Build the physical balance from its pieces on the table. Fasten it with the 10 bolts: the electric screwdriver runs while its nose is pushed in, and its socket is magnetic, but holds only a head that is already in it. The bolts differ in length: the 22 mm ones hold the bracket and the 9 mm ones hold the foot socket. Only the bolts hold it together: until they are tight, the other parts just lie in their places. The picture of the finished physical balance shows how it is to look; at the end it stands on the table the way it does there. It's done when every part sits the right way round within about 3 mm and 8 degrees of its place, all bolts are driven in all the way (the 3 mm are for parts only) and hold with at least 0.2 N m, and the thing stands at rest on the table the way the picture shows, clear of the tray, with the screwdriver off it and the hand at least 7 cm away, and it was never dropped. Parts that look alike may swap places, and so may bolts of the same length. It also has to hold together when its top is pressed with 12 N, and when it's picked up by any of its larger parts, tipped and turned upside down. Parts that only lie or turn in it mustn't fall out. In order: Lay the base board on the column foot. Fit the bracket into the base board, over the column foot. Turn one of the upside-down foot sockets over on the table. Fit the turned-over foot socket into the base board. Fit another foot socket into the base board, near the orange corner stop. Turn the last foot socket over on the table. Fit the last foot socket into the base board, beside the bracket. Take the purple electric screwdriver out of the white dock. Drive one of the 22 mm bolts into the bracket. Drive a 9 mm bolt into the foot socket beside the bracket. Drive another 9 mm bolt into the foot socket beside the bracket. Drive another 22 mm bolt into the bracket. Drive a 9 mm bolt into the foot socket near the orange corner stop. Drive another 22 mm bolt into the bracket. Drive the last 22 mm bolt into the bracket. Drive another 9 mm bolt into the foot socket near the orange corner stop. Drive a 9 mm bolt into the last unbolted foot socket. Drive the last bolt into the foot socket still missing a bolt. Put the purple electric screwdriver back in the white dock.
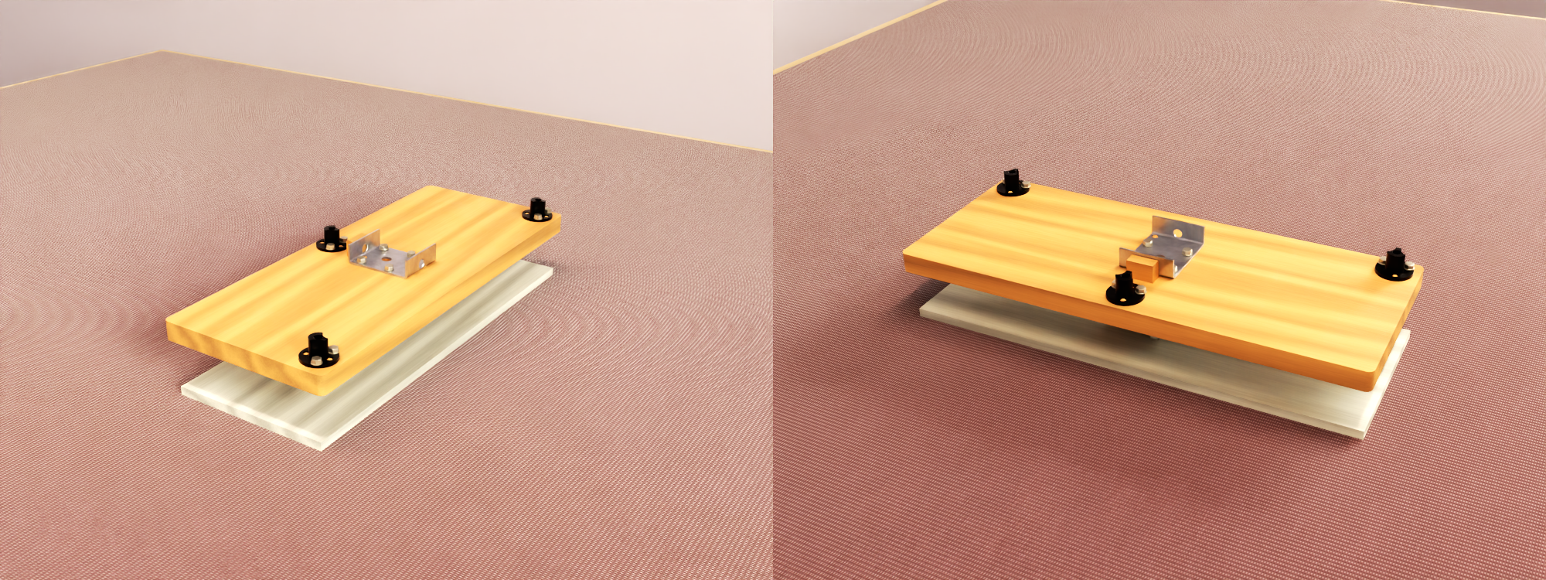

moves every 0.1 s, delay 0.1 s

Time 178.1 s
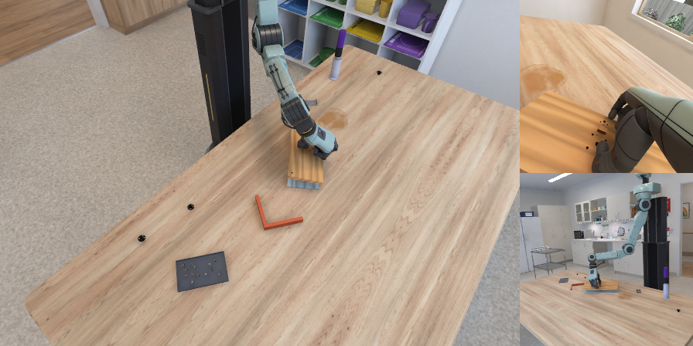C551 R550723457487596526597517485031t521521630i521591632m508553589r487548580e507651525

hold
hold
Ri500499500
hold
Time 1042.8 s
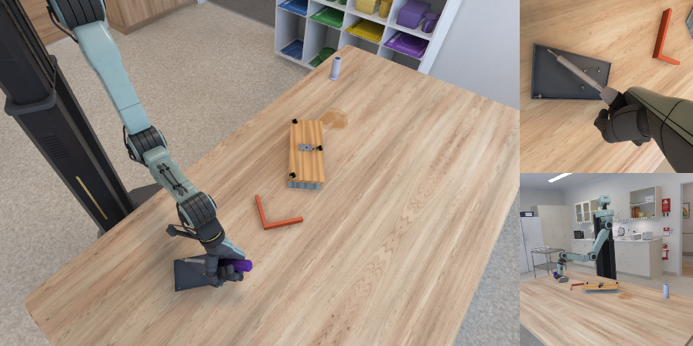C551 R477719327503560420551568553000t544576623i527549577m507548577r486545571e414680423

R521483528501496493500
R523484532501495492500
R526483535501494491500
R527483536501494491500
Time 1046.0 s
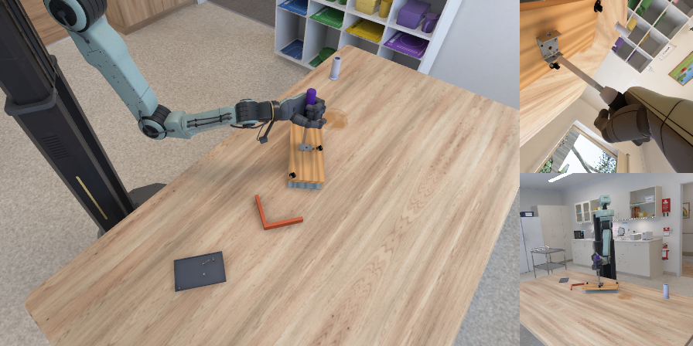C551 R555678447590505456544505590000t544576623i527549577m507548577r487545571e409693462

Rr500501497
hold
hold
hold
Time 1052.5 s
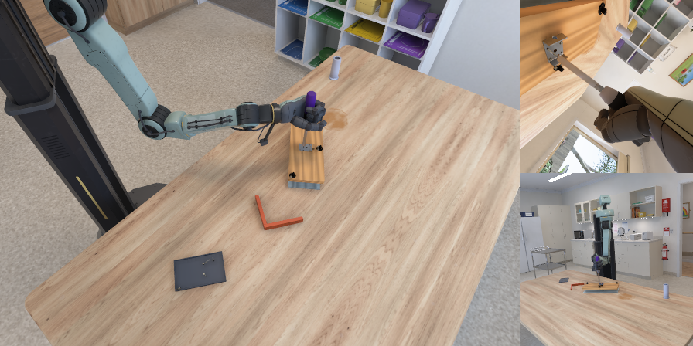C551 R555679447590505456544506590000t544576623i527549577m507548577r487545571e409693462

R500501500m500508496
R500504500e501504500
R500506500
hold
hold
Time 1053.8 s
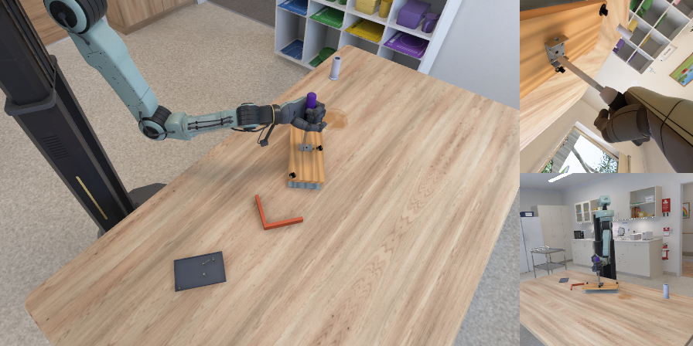C551 R555680446590505456544506590000t544576623i527549577m507548577r487545571e410694462

hold
hold
hold
hold
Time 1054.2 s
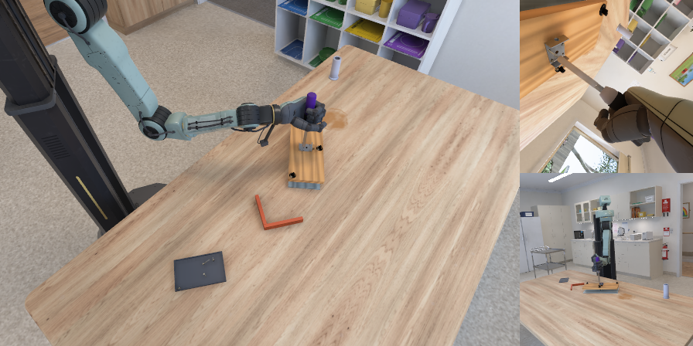C551 R555680446590505456544506590000t544576623i527549577m507548577r486545571e410694462

hold
Rr500502498
Rm499508495
hold
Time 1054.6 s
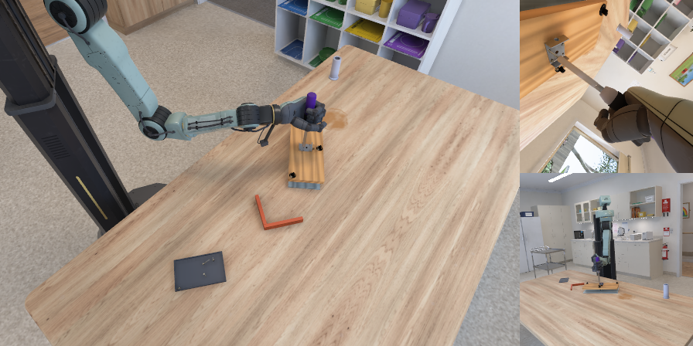C551 R555680446590505456544506590000t544576623i527549577m507548577r486545571e410694462

Rr500502497
Rm500508495
hold
hold
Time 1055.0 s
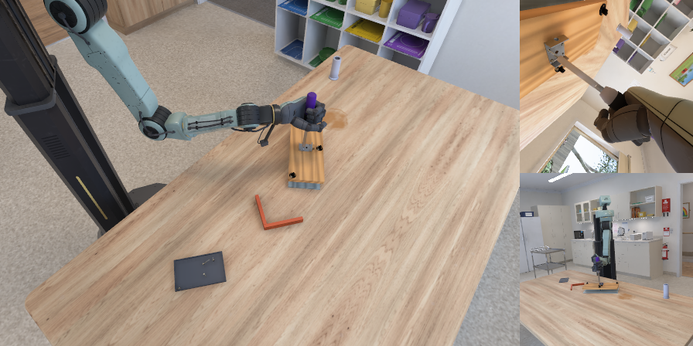C551 R555680447590505456544506590000t544576623i527549577m507548577r487545571e410694462

hold
hold
hold
hold
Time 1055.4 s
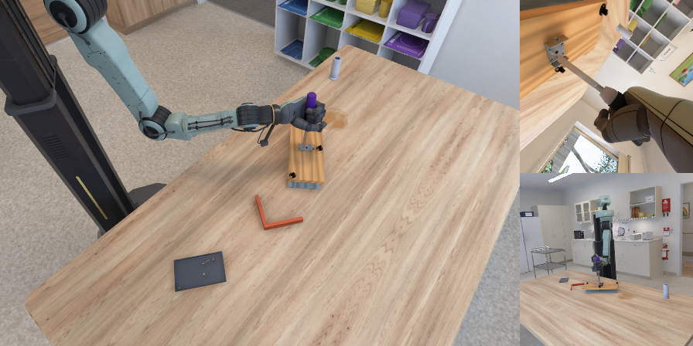C551 R555680447590505456544506590000t544576623i527549577m507548577r487545571e410694462

hold
hold
Rm501508495
hold
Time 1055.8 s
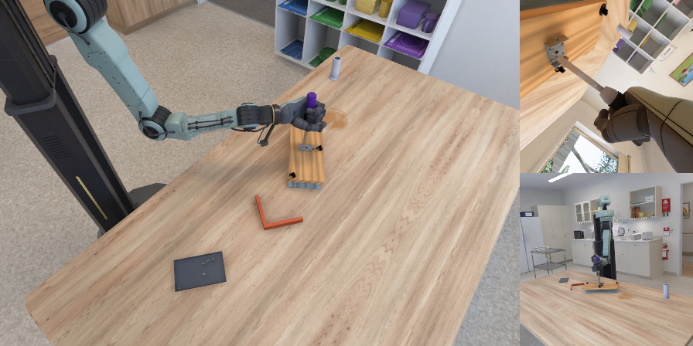C551 R555680447590505456544506590000t544576623i527549577m507548577r487545571e410694462

hold
hold
Rr500501497
hold
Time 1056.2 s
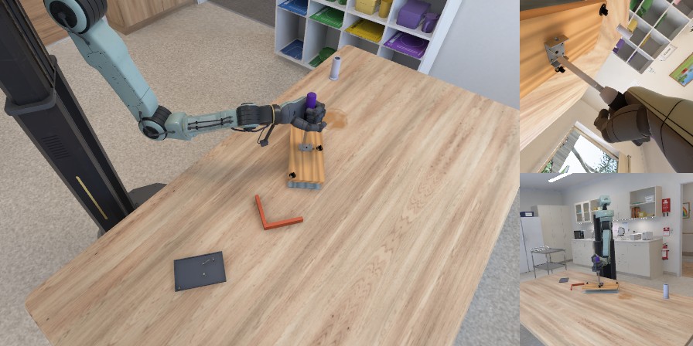C551 R555680446590505456544506590000t544576623i527549577m507548577r487545571e410694462

Rm500508496
hold
hold
Rm499508496
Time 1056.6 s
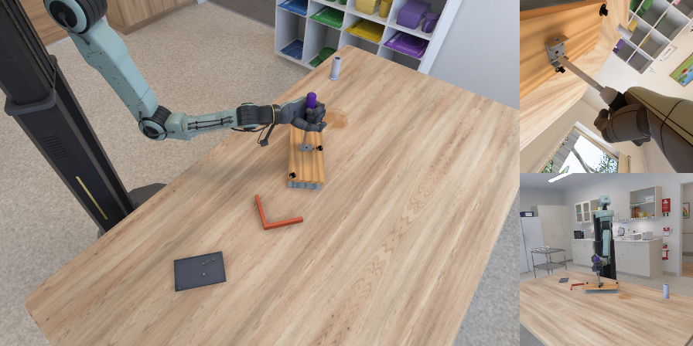C551 R555680446590505456544506590000t544576623i527549577m507548577r487545570e410694462

hold
Rr500502498
hold
hold
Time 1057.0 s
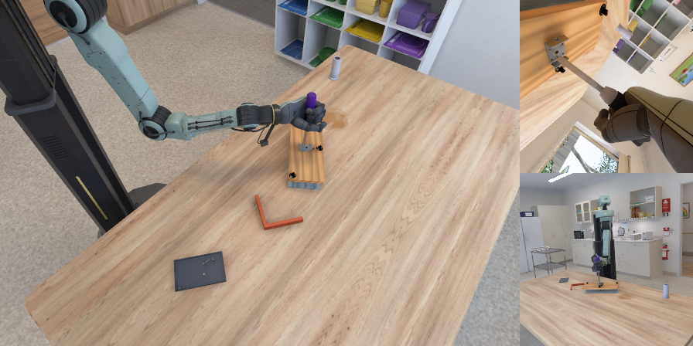C551 R555680446590505456544506590000t544576623i527549577m507548577r487545571e410694462

hold
R499501500
R499497500
R500496500m500508495
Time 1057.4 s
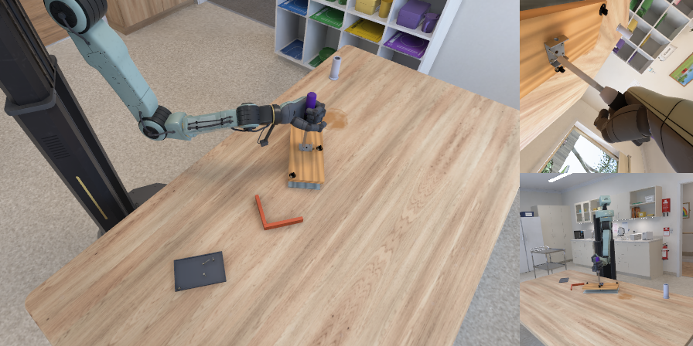C551 R555680446590505456544506590000t544576623i527549577m507548577r487545571e410694462

hold
hold
hold
hold
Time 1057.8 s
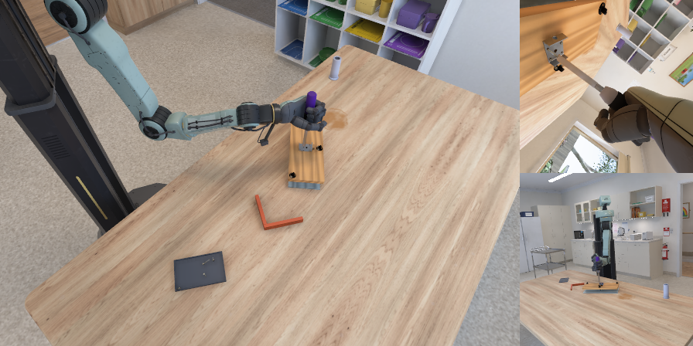C551 R555679447590505456544506590000t544576623i527549577m507548577r487545571e410694462

hold
hold
hold
Rm501508495
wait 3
R499501500
R499504500i500507493
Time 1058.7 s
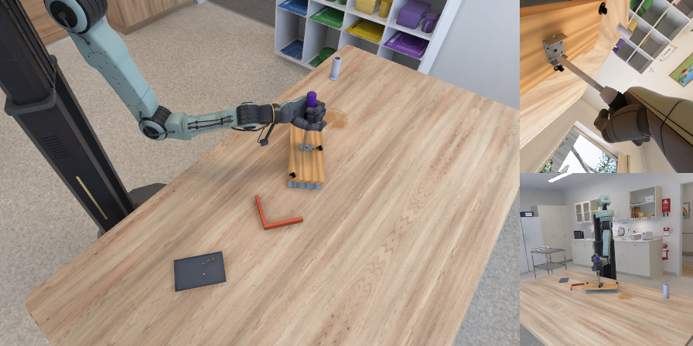C551 R555679446590505456544506590000t544576623i527549577m508548577r487545571e410694462

R500505500m499508496
Rr500501497
hold
hold
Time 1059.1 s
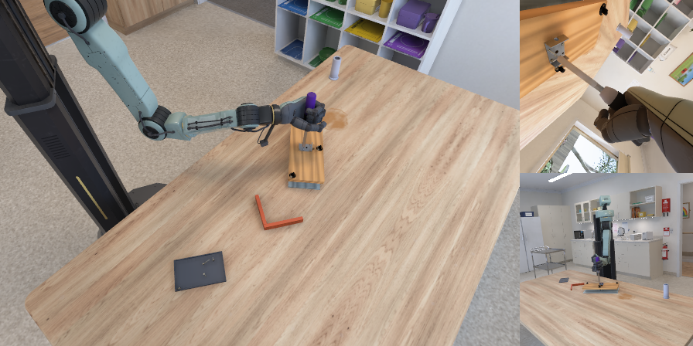C551 R555680446590505456544505590000t544576623i527549577m507548577r487545571e410694462

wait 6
Ri501507493
hold
hold
Rr500502497
hold
Rm501508495
hold
hold
hold
hold
hold
Rm500508495
hold
hold
Rm499508496r499502498
hold
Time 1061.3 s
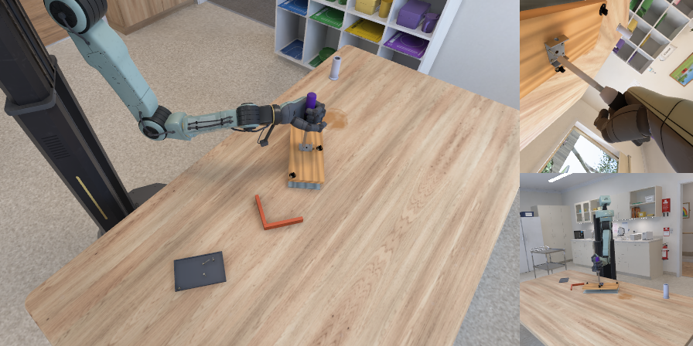C551 R555680446590505456544506590000t544576623i527549577m507548577r487545571e410694462

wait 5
Ri501507493r500501497
hold
Rr501501497
hold
Rm501508495
Rr500502497
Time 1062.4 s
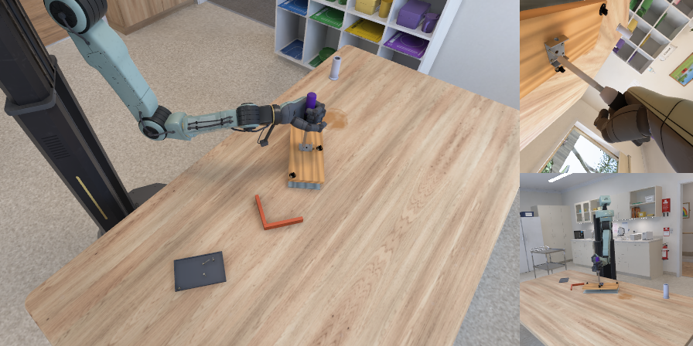C551 R555680446590505456544505590000t544576623i527549577m507548577r487545571e410694462

hold
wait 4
Rm499508495
R500500501
R500497501
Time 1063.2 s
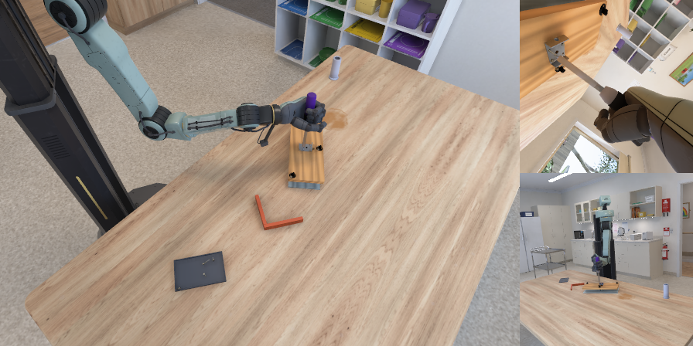C551 R555680446590506456544506590000t544576623i527549577m507548577r487545571e410694462

R500495501e499496500
hold
Rm500508496r499502498
R499500500
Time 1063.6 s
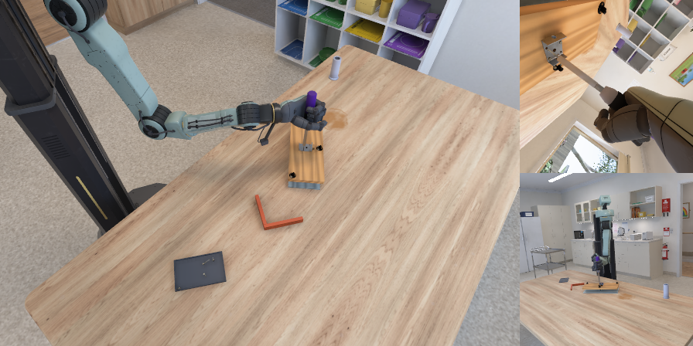C551 R555679447590505456544506590000t544576623i527549577m507548577r487545571e410693462

hold
hold
hold
hold
hold
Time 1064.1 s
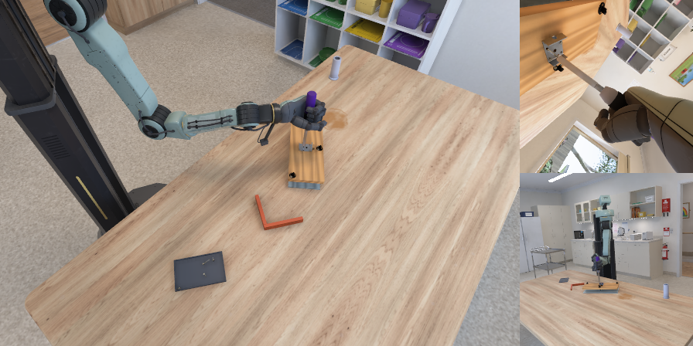C551 R555679447590505456544506590000t544576623i527549577m507548577r486545571e410693462

hold
hold
R500501500r500502497
R500504500e500505500
R500506500
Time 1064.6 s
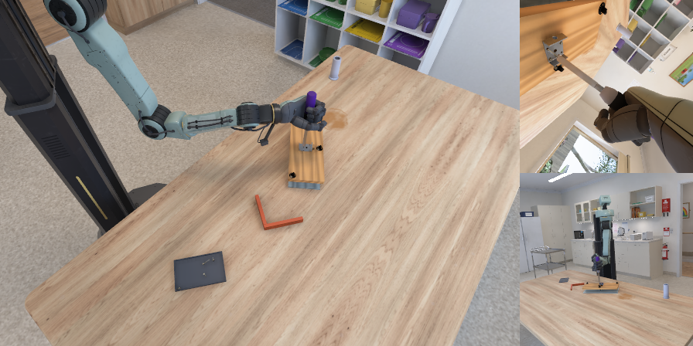C551 R555680447590505456544506590000t544576623i527549577m507548577r486545571e410693462

hold
Rr501501497
hold
hold
Rm500508495
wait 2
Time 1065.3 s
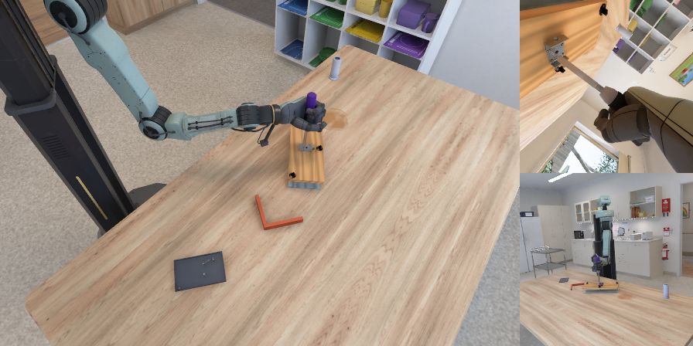C551 R555680446590505456544506590000t544576623i527549577m507548577r487545571e410694462

Rr499502497
hold
hold
hold
hold
hold
hold
Rr500502498
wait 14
Rm501508496
hold
hold
hold
Rm500508495
hold
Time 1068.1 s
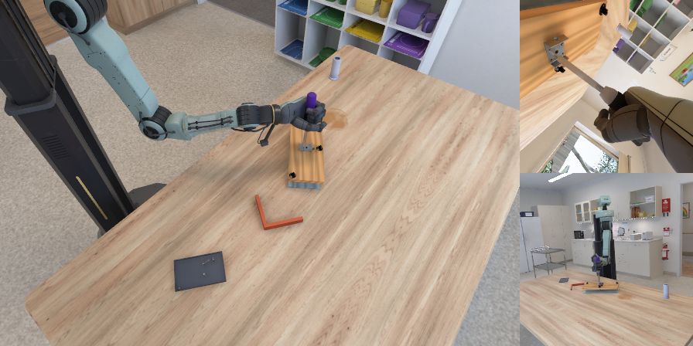C551 R555680446590505456544506590000t544576623i527549577m508548577r487545571e410694462

hold
hold
Rm499508495
Rr501501497
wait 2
Ri500508493
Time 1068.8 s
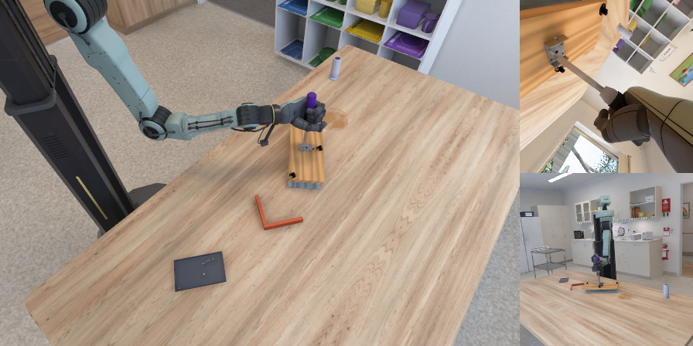C551 R555680447590505456544506590000t544576623i527549577m507548577r487545571e410694462

R499500500r500501497
R499497500m500508496
R500495500r499502497e499495500
hold
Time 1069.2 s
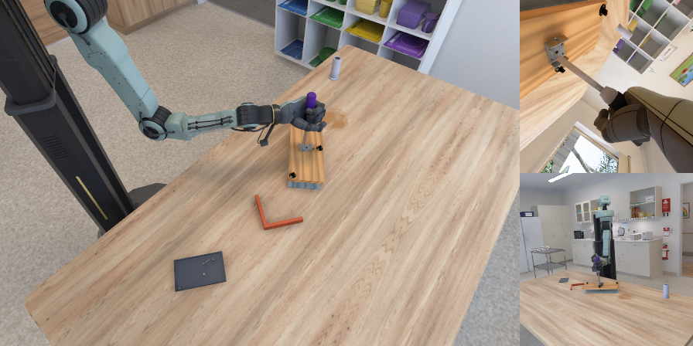C551 R555680446590505456544506590000t544576623i527549577m507548577r487545570e410693462

hold
hold
hold
Ri501507493
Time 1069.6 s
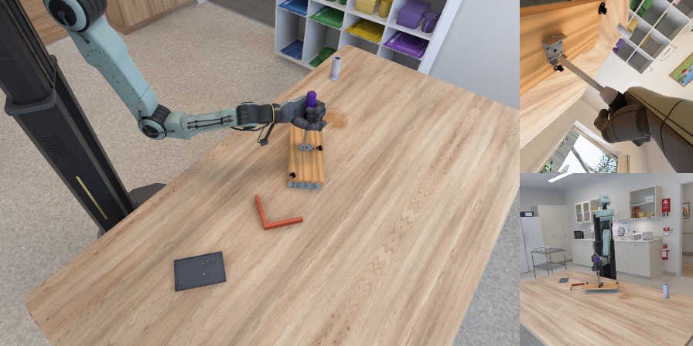C551 R555679447590505456544506590000t544576623i527549577m507548577r487545570e410693462

hold
Rr500502498
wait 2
R500500500
R499503500
R499505500r500501497e500507500
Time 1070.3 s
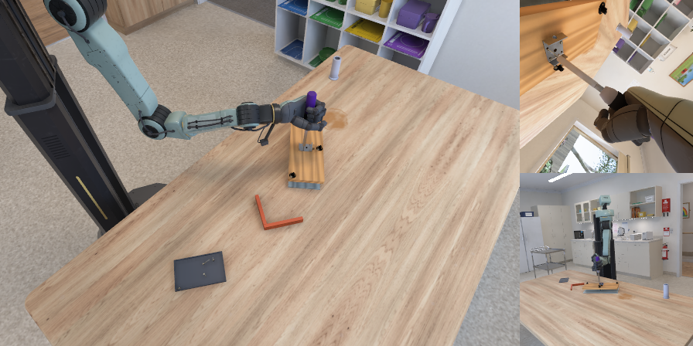C551 R555680447590505456544506590000t544576623i527549577m507548577r487545571e409693462

R500505500
hold
hold
Ri501507493
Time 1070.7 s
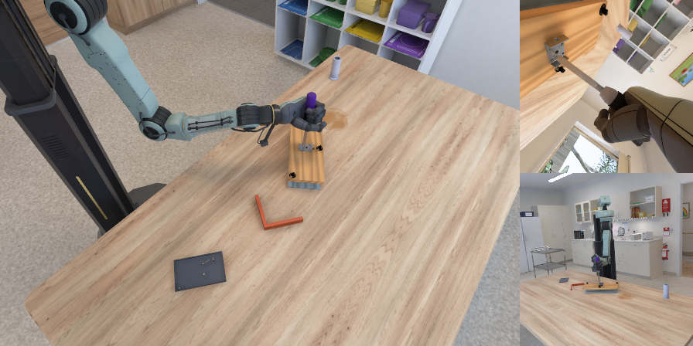C551 R555680446590506456544506590000t544576623i527549577m507548577r487545571e410694462

hold
hold
Rm501508495
hold
hold
Rm500508495
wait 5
Rm499508495
hold
hold
Rr500502498
hold
hold
hold
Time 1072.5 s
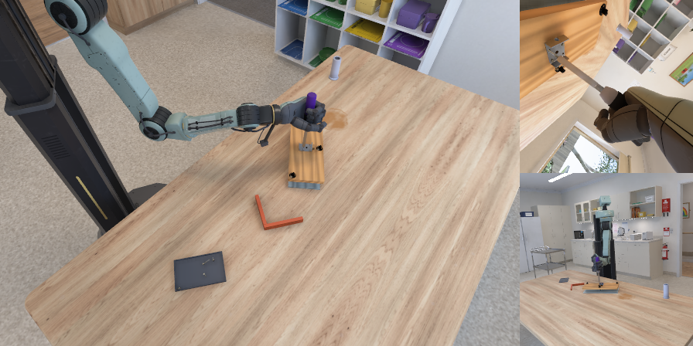C551 R555680446590506456544506590000t544576623i527549577m507548577r487545571e410694462

hold
Rm500508496
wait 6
Rm501508495
hold
hold
Rr500501497
hold
hold
Rm500508495
hold
hold
Rm499508496
hold
hold
R499502501
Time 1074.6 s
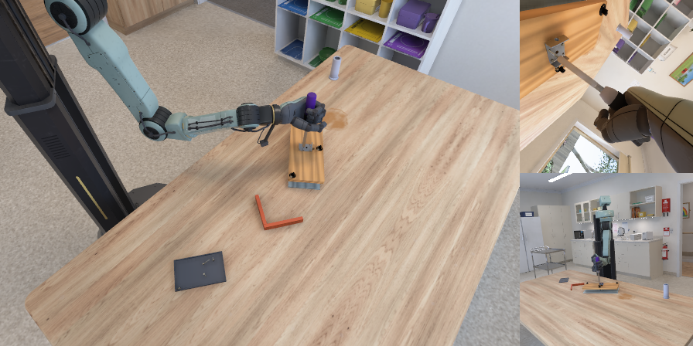C551 R555680446590506456544506590000t544576623i527549577m507548577r487545571e410694462

R499499501
R500496501e499495500
R500495500
hold
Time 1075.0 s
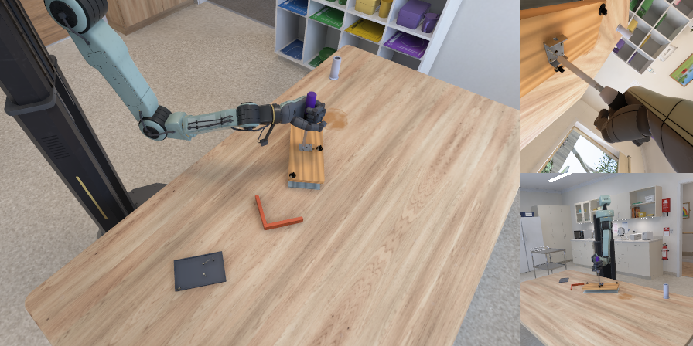C551 R555679447590505456544506590000t544576623i527549577m507548577r487545571e410693462

Rm500508495
R500499500r499502498
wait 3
Rr500502497
hold
hold
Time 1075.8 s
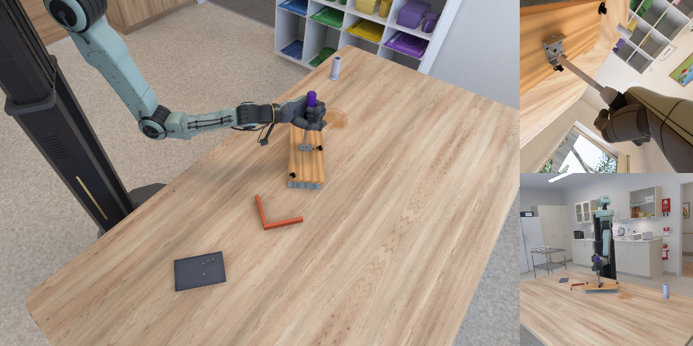C551 R555679447590505456544506590000t544576623i527549577m507548577r486545571e410693462

hold
R500501500r500502497
R500504500
R499505500e500506500
R499503500
hold
